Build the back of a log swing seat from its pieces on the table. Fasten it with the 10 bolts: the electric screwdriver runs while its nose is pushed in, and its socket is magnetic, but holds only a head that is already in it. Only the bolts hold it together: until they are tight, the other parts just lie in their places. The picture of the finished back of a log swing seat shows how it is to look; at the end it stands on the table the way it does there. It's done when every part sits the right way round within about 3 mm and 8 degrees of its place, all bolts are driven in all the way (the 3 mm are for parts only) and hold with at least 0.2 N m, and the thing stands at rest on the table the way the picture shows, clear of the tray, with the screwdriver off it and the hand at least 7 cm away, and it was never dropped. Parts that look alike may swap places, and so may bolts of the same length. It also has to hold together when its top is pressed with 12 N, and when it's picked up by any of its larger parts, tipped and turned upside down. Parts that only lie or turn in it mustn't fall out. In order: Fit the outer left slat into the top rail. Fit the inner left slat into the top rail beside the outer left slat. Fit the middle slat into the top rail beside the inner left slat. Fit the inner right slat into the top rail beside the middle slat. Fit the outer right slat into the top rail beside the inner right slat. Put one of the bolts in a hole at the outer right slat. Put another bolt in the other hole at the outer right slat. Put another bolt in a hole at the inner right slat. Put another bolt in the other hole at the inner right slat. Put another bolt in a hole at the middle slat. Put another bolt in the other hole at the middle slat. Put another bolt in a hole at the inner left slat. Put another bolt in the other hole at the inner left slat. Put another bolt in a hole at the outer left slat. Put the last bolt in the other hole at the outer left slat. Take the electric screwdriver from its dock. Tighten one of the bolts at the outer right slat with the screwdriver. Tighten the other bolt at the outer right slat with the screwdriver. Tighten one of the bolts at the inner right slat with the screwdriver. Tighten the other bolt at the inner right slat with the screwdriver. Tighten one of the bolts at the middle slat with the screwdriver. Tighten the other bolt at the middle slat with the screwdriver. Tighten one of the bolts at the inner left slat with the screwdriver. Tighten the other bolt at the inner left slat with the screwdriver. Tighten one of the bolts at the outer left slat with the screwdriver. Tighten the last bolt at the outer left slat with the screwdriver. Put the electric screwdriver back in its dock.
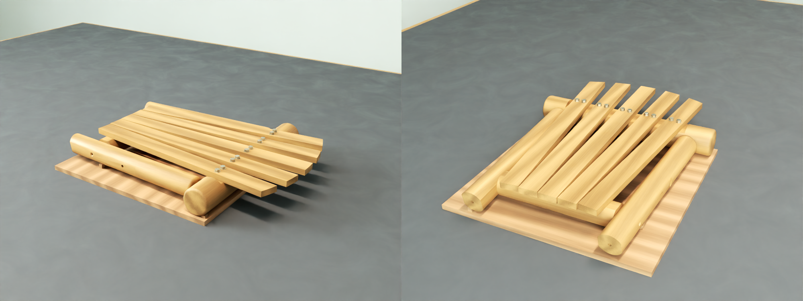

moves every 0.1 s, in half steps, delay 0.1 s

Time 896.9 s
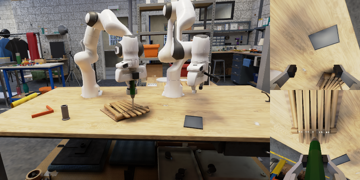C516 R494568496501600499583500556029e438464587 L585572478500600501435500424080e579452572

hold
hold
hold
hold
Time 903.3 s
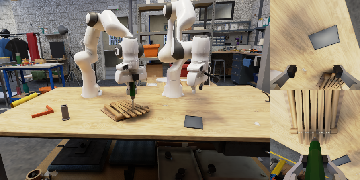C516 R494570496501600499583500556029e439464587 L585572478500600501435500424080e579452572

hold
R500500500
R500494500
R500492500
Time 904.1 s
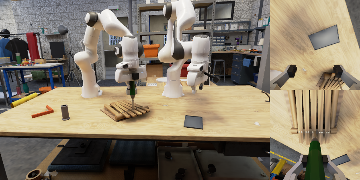C516 R494568496501600499582500557029e438464587 L585572478500600501435500424080e579452572

R500496500500480500500
hold
hold
R501498498500500500500
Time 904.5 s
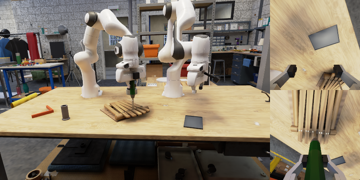C516 R494568496501600499577500564029e437463587 L585572478500600501435500424080e579452572

hold
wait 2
R500496500
R500492500
R507490498503502503500
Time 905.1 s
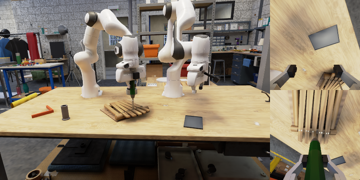C516 R494568496501600499576500564029e437463587 L585572478500600501435500424080e579452572

R518488495507506504500
R528492490512508508500
R534496486513512511500
R533500490513512511500
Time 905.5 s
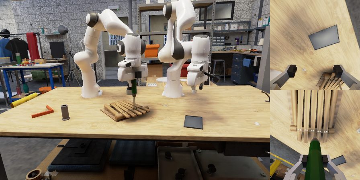C516 R498565495497600504579500562029e440466585 L585572478500600501435500424080e579452572

R525500493510508508500
R514500496
R505500497502502501500
hold
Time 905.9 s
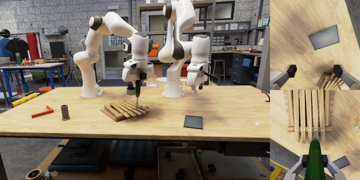C516 R503566493492599512582500557029e446472581 L585572478500600501435500424080e579452572

hold
hold
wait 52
R499500504
R496502507
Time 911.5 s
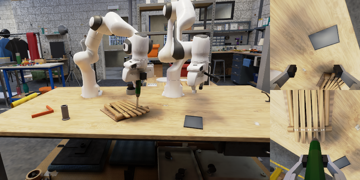C516 R503566493492599512583500556029e446472581 L585572478500600501435500424080e579452572

R496504507
R496504505
R498502506
R499500504
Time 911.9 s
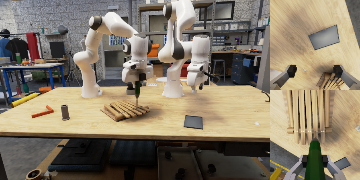C516 R503567495492599512583500556029e445471581 L585572478500600501435500424080e579452572

R499500504
hold
R499500502
R497500501
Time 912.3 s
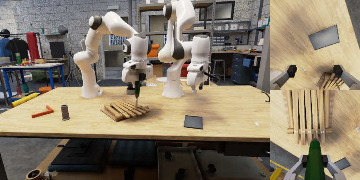C516 R502567495492599512583500556029e445471582 L585572478500600501435500424080e579452572

R497500503
R496500505498500499500
R496498507495500496500
R494498511493500496500
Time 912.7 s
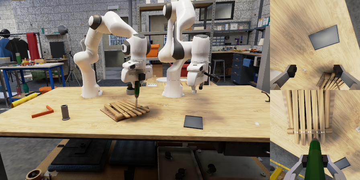C516 R502567496493599510583500556029e444470582 L585572478500600501435500424080e579452572

R492498512492500493500
R492500512492498493500
R492500510494500494500
R494498511493500496500
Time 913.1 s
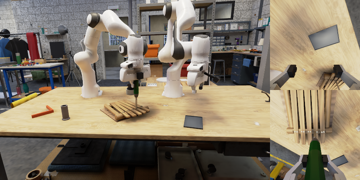C516 R500567498498600503583500556029e441466586 L585572478500600501435500424080e579452572

R495500509495500496500
R498502506
R499504502501500498500
R501506503
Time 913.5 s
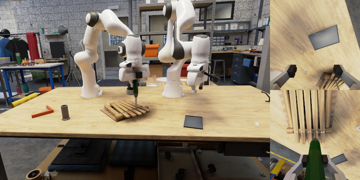C516 R499567499500600499583500556029e439464588 L585572478500600501435500424080e579452572

R499508502
hold
R500508500
hold
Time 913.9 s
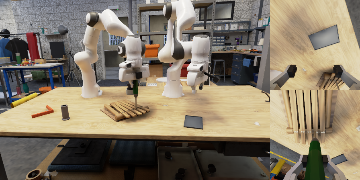C516 R499568500501600499583500556029e439464588 L585572478500600501435500424080e579452572

R501506503500500500500
hold
R499506502
hold
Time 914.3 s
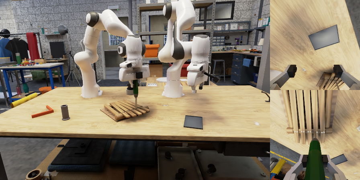C516 R499568500500600498583501556029e439464588 L585572478500600501435500424080e579452572

hold
R500508500
R500510500
R500510500
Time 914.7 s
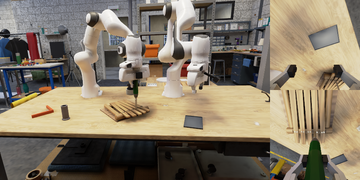C516 R499568499500600499583500556029e439464588 L585572478500600501435500424080e579452572

R500510500
hold
hold
hold
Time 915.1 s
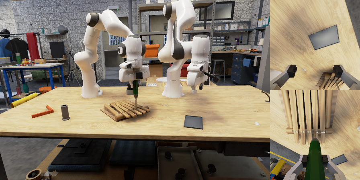C516 R499568499500600499583500556029e439464587 L585572478500600501435500424080e579452572

R499510502
hold
R500510500
hold
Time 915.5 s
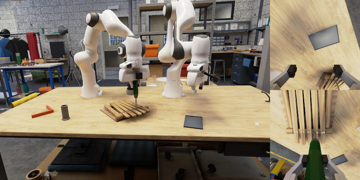C516 R499568499500600499583500556029e439464587 L585572478500600501435500424080e579452572

hold
hold
hold
R499510502
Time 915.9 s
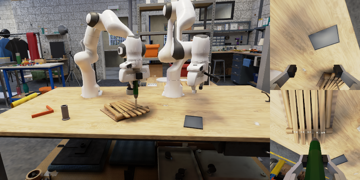C516 R499569499500600499583500556029e439464587 L585572478500600501435500424080e579452572

hold
hold
hold
hold
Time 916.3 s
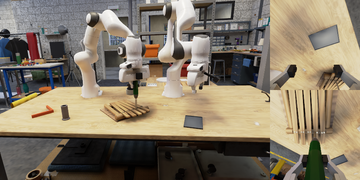C516 R499569499500600499583500556029e439464587 L585572478500600501435500424080e579452572

R499510502
hold
R500510500
R500510500
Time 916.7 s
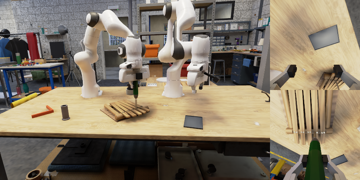C516 R499569499500600499583500556029e439464587 L585572478500600501435500424080e579452572

hold
hold
R498510499
Re510504503
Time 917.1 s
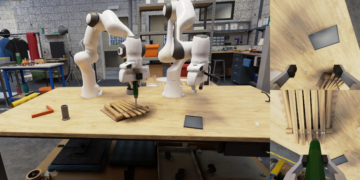C516 R499569499500600499583500556029e439464587 L585572478500600501435500424080e579452572

hold
R499510502
hold
hold
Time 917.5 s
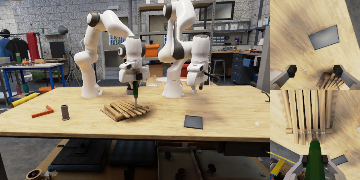C516 R499569499501600499583500556029e440465588 L585572478500600501435500424080e579452572

R500510500
hold
hold
R499510502
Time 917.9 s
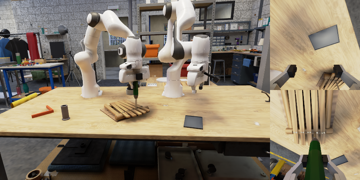C516 R499569499500600499583500556029e440465588 L585572478500600501435500424080e579452572

hold
hold
hold
hold
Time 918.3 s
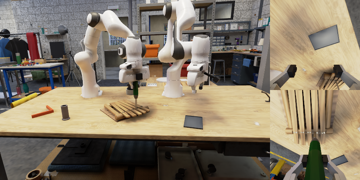C516 R499570499500600499582500557029e440465588 L585572478500600501435500424080e579452572

hold
hold
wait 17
R500506500
R500498500
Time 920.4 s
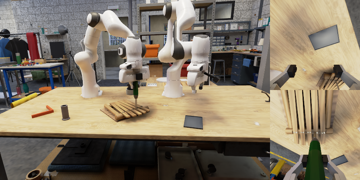C516 R499570499500600499583500556029e440465588 L585572478500600501435500424080e579452572

R500494500
R500494500
R500492500
hold
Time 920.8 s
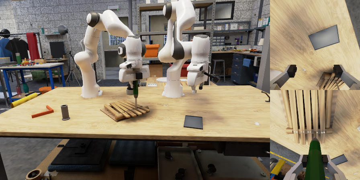C516 R499569499500600499583500556029e440464588 L585572478500600501435500424080e579452572

R501492498500494500500
R500496500500482500500
R500498500500482500500
hold
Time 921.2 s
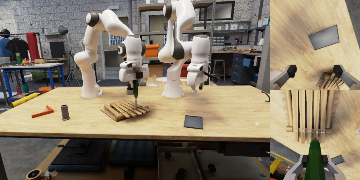C516 R499568499501600499578500563029e439464588 L585572478500600501435500424080e579452572

R500498500500498500500
hold
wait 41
R500496500
R501492498
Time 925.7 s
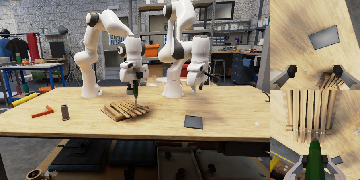C516 R499568499501600499576500565029e439464588 L585572478500600501435500424080e579452572

R506488494505504504500
R514488490509508505500
R522492484512510508500
R527496481513510511500
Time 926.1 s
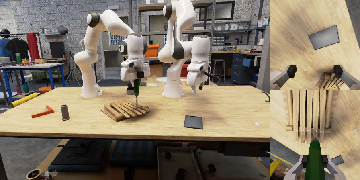C516 R501566498498600503579500562029e440465587 L585572478500600501435500424080e579452572

R522500484513510511500
R514500488508508507500
hold
R503500499502500501500
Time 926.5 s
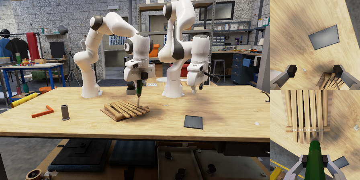C516 R505566495492599511583500556029e446472582 L585572478500600501435500424080e579452572

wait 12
R500498500
hold
hold
hold
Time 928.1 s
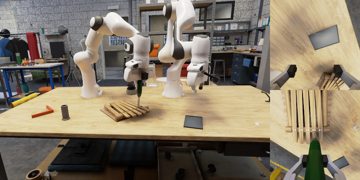C516 R506566495492599512583500556029e447472581 L585572478500600501435500424080e579452572

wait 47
R499500504
R498502506
R498504508
R496504505
R496502505
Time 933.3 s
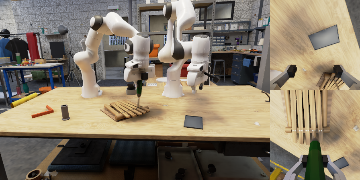C516 R505567496492599512583500556029e447472582 L585572478500600501435500424080e579452572

R497500503
hold
R497500501
R499500504
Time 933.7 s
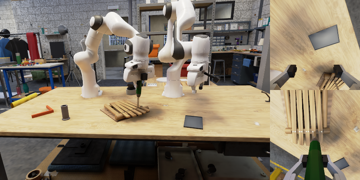C516 R505567496492599512583500556029e446471582 L585572478500600501435500424080e579452572

R499502504
R499500504499500497500
R496500505497500497500
R495500509495500496500
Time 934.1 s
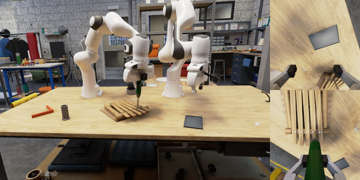C516 R504567497492599511583500556029e446471583 L585572478500600501435500424080e579452572

R492498510493500496500
R492500512494500494500
R492500512494500494500
R492500510492500493500
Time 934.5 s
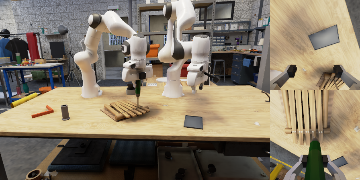C516 R503567499496600505582500557029e443467586 L585572478500600501435500424080e579452572

R494502511493500496500
R496502507495500496500
R496504505
R497506501
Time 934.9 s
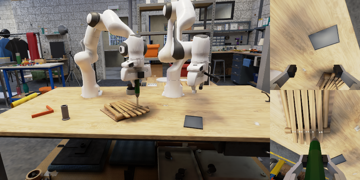C516 R502567501500600499582501557029e440464588 L585572478500600501435500424080e579452572

R499508502
R499508502500500500500
hold
R500506500
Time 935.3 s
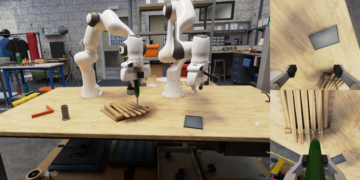C516 R501568501500600499583500556029e439464589 L585572478500600501435500424080e579452572

hold
hold
hold
hold
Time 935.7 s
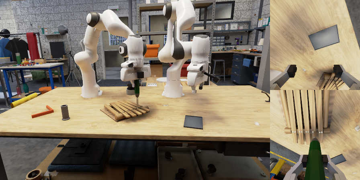C516 R501568501500600499583500556029e439464588 L585572478500600501435500424080e579452572

hold
hold
R500508500
R500510500
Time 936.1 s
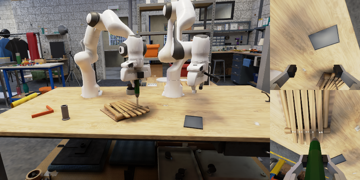C516 R501568501500600499583500556029e439464588 L585572478500600501435500424080e579452572

R498512499
R497512501
hold
hold
